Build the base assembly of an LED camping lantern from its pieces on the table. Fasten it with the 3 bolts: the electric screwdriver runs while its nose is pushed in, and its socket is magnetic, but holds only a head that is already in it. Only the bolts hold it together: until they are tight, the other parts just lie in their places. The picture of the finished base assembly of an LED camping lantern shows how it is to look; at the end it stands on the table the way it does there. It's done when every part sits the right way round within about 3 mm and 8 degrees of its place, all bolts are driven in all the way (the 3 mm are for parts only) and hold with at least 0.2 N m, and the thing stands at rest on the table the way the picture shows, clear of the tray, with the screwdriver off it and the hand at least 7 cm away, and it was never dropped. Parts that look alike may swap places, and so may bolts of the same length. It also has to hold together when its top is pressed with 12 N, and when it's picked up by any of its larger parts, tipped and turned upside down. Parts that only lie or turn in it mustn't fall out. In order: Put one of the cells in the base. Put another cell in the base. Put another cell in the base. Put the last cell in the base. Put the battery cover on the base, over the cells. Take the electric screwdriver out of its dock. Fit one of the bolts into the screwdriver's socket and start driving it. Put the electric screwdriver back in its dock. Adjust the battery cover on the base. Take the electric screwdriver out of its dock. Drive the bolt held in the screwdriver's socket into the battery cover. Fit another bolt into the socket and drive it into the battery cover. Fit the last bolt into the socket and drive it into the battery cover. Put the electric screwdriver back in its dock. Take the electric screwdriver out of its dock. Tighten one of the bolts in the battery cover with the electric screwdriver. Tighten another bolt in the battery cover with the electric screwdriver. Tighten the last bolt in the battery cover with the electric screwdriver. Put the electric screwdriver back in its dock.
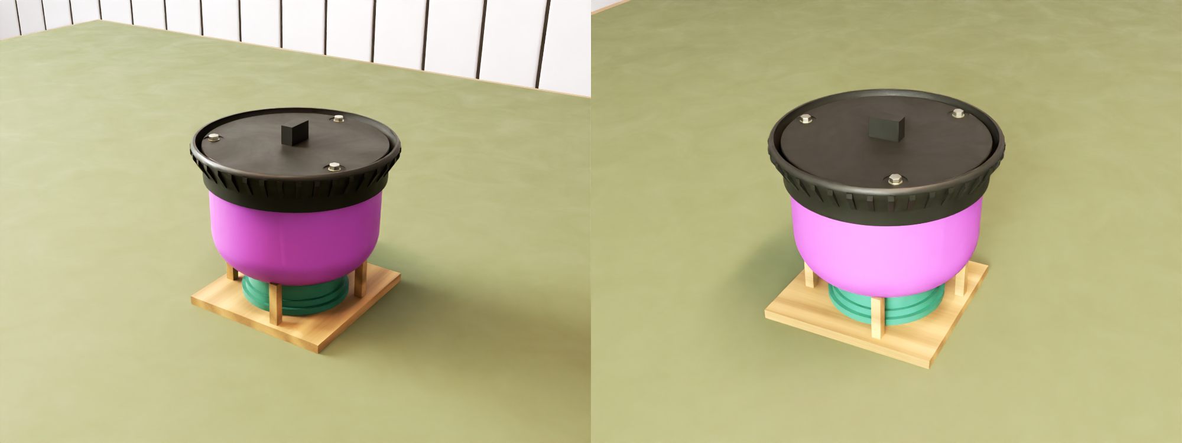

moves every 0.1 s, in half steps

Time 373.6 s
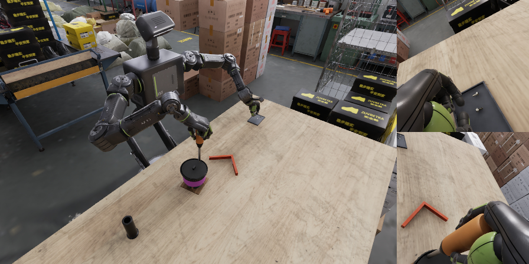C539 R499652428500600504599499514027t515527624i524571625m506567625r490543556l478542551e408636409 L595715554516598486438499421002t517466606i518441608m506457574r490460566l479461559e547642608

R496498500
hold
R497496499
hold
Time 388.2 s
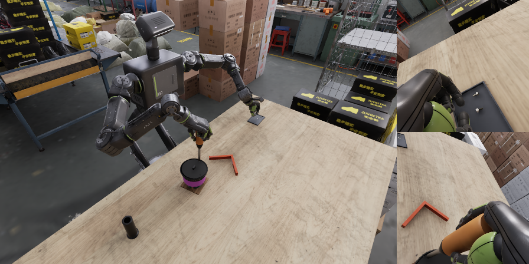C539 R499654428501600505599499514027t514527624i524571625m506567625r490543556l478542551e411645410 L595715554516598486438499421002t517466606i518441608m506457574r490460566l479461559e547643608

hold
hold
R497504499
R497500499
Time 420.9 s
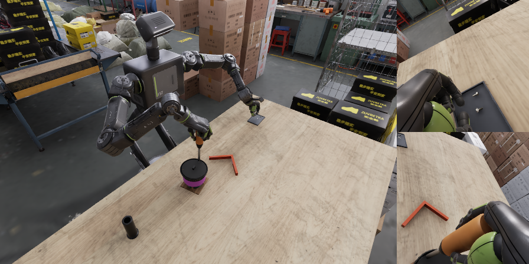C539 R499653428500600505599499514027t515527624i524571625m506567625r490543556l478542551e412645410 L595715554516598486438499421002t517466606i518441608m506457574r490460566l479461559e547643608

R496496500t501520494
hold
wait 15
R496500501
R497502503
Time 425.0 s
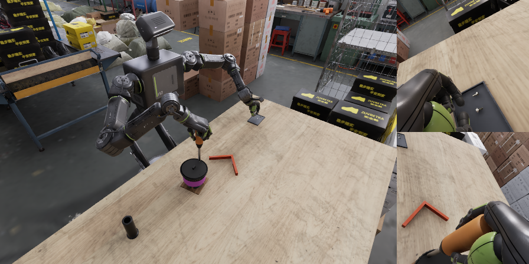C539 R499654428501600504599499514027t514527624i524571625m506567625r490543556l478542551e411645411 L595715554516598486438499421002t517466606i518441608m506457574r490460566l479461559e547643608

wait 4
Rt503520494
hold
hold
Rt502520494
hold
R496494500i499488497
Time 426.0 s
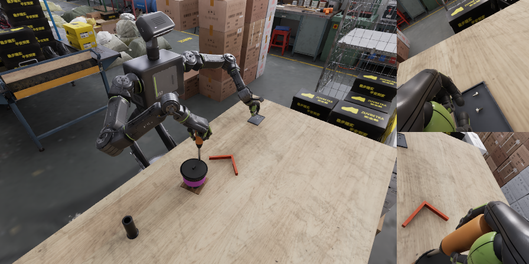C539 R499654428501600504599499514027t515527624i524571625m506567625r490543556l478542551e411645411 L595715554516598486438499421002t517466606i518441608m506457574r490460566l479461559e547643608

R496492500
R497492499
hold
hold
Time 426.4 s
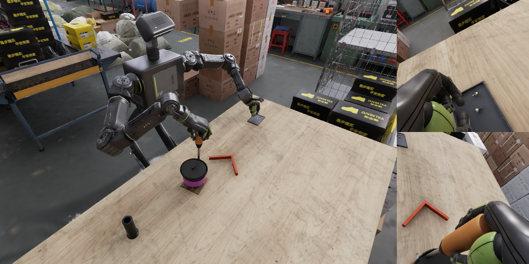C539 R499653428500600505599499514027t515527624i525571625m506567625r490543556l478542551e411644410 L595715554516598486438499421002t517466606i518441608m506457574r490460566l479461559e547643608

hold
hold
hold
hold
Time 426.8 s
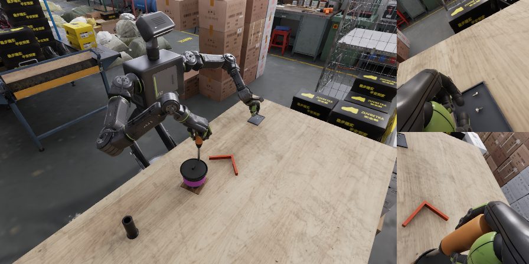C539 R499653428500600505599499514027t515527624i525571625m506567625r490543556l478542551e411644410 L595715554516598486438499421002t517466606i518441608m506457574r490460566l479461559e547643608

hold
hold
hold
R498496501
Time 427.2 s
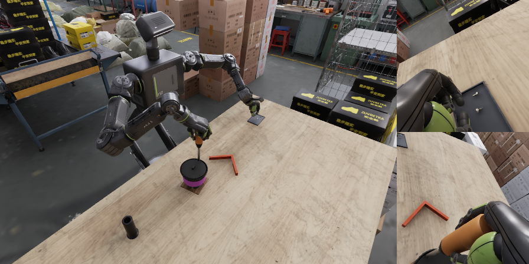C539 R499653428500600505599499514027t515527624i525571625m506567625r490543556l478542551e411644410 L595715554516598486438499421002t517466606i518441608m506457574r490460566l479461559e547643608

R498498501
R498500501
R498502501
R498496501
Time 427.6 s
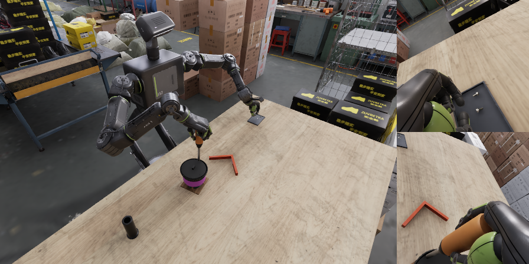C539 R499653428501600504599499514027t515527624i525571625m506567625r490543556l478542551e411645410 L595715554516598486438499421002t517466606i518441608m506457574r490460566l479461559e547643608

hold
hold
hold
hold
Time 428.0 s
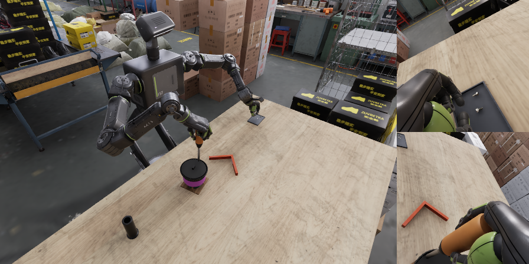C539 R499653428500600504599499514027t515527624i525571625m506567625r490543556l478542551e412644410 L595715554516598486438499421002t517466606i518441608m506457574r490460566l479461559e547643608

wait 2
R497500499
R497502499
R497506499
R498508501
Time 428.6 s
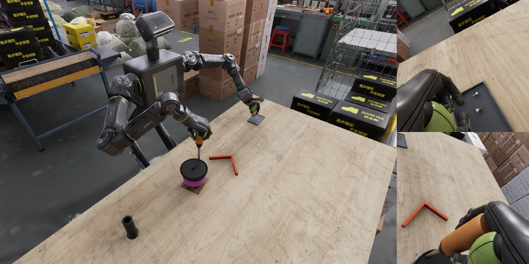C539 R499653428500600505599499514027t515527624i525571625m506567625r490543556l478542551e412645410 L595715554516598486438499421002t517466606i518441608m506457574r490460566l479461559e547643608

R498510501
R498510501
hold
Rm499491497
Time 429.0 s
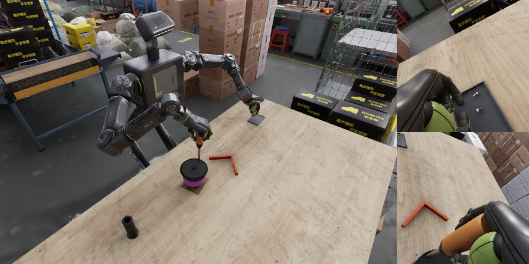C539 R499654428501600504599499514027t514527624i525570625m506567625r490543556l478542551e412645411 L595715554516598486438499421002t517466606i518441608m506457574r490460566l479461559e547643608

Rt504520494
R496504500
R496500500
R496498500
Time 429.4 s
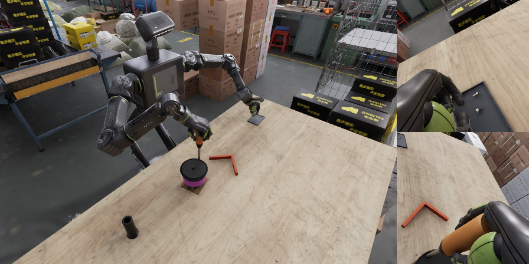C539 R499654428501600505599499514027t514527624i525570625m505567625r490543556l478542551e412645411 L595715554516598486438499421002t517466606i518441608m506457574r490460566l479461559e547643608

Ri497488497
R498500501
hold
hold
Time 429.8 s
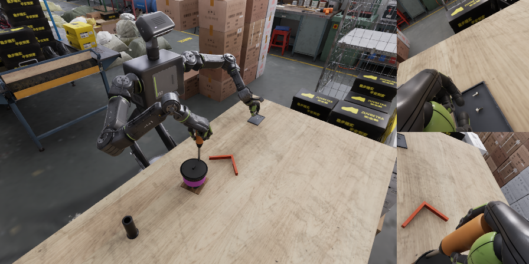C539 R499653428500600505599499514027t515527624i524571625m505567625r490543556l478542551e412645411 L595715554516598486438499421002t517466606i518441608m506457574r490460566l479461559e547643608

R496502500
hold
hold
hold
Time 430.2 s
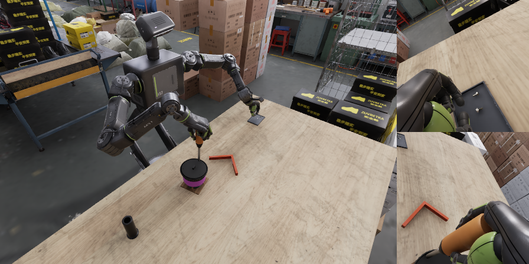C539 R499653428500600505599499514027t515527624i524571625m505567625r490543556l478542551e412645410 L595715554516598486438499421002t517466606i518441608m506457574r490460566l479461559e547643608

hold
hold
hold
Rt502520494m501492497
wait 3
R496502500
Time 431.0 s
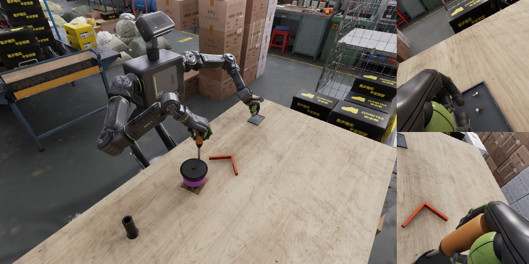C539 R499653428500600505599499514027t515527624i524571625m506567625r490543556l478542551e412645410 L595715554516598486438499421002t517466606i518441608m506457574r490460566l479461559e547643608

R492500495503500497500
R485498489508500493500t501520494
R475502479514500486500
R470506471519500482500
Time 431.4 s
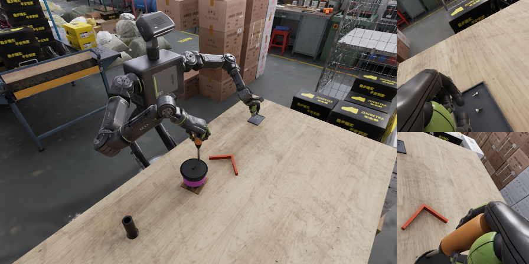C539 R498653426504600508599495514027t515527624i524571625m506567625r490543556l478542551e406646411 L595715554516598486438499421002t517466606i518441608m506457574r490460566l479461559e547643608

R469508469521500482500
R472510470523500481500
R475512473523500481500
R475514473521500482500
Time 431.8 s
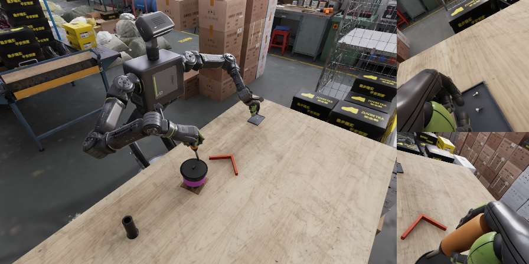C539 R492654420518595524597479511027t515527624i524571625m506567625r490543556l478542551e394651413 L595715554516598486438499421002t517466606i518441608m506457574r490460566l479461559e547643608

R476514475519500482500
R480512480517500483500
R487504488511500489500i499488497
R494494496
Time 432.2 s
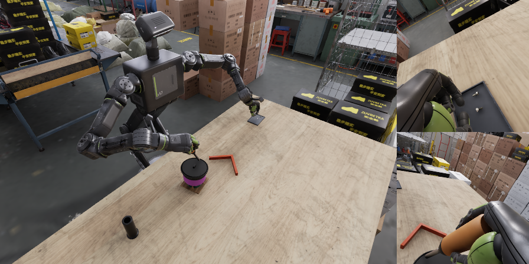C539 R488657416530588537593465508027t515527624i524571625m506567625r490543556l478542551e387655416 L595715554516598486438499421002t517466606i518441608m506457574r490460566l479461559e547643608

R497482499
R498476501498500501500
R503470501493500505500
R508468504485500512500
